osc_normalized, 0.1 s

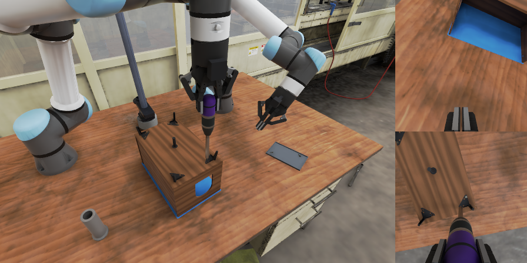R 508 46 1139, 0 0 -100, 20 98 0, 34. L 454 325 926, -7 -56 -82, -91 -31 28, 2. Camera 861 -183 1394, -67 38 -64, 50 87 -2

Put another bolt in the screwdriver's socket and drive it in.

[0.000, 0.000, 0.000, 0.000, 0.000, 0.000, 0.44, 0.044, 0.064, -0.031, 0.078, 0.038, 0.074, 0.86]
